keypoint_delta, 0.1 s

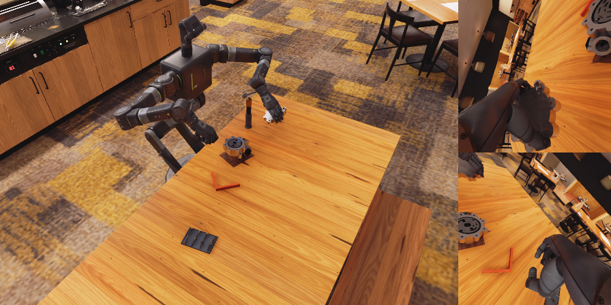R -125 1080 1252, 0 100 0, 97 0 -23, 11, tips 17 29 106, 17 65 108, 6 44 74, -10 40 66, -21 39 60. L 239 1199 1622, 43 90 4, -26 9 96, 96, tips 15 8 123, 21 -121 112, 4 -108 125, -12 -114 117, -28 -110 98. Base. Camera 1383, -1 67 74, 100 2 0

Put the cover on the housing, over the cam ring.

R500501500504499499495499501t500500500i500500500m500500500r500500500l500500500 L475496486510501488472509490t495473502i501504502m501516502r500509503l501500500 B500500500
